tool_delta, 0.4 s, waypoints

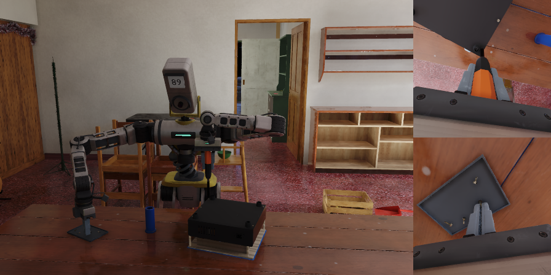R -499 678 1332, 1 100 0, 61 -1 -79, 2. L 4 433 1442, 1 100 0, -100 1 7, 27. Base. Camera 702, 0 21 98, 100 1 0

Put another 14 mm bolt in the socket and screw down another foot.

R560515455479520517499 L498501501500500500480 B500500500
